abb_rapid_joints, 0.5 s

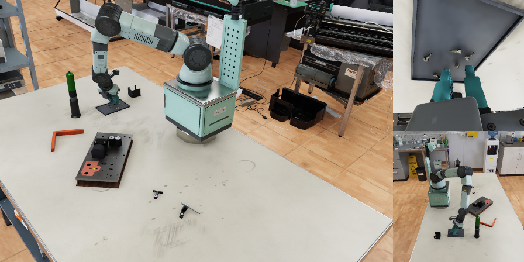R joints 36 64 -25 106 -17 19 -61, 160 -452 29, -42 -23 -88, 49 -87 0, 20. Camera 1001 1020 933, -59 -60 -54, -74 68 5
MoveAbsJ [35.6,63.9,-25.2,106.3,-17.1,19.5,-61.3], vmax, fine, tool0;
g_MoveTo 20.1;

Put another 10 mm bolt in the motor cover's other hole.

MoveAbsJ [16.5,77.6,-37.9,98.9,-17.5,35.6,-47.8], vmax, fine, tool0;
g_MoveTo 27.1;
